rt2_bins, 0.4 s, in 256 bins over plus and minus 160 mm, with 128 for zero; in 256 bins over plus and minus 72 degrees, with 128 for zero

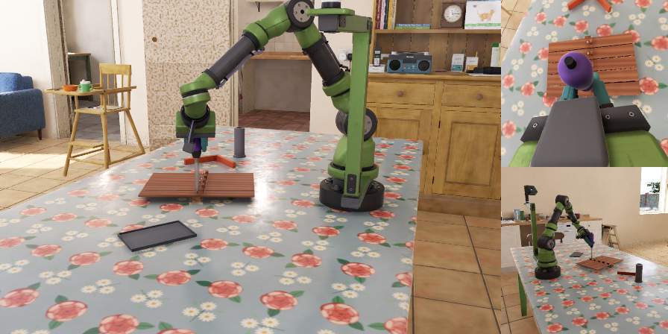R 390 139 151, 33 -63 -70, -89 -45 -1, 31. Camera -163 1224 426, 33 -90 -27, -94 -35 0

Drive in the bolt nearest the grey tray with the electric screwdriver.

0 128 127 125 128 128 128 255
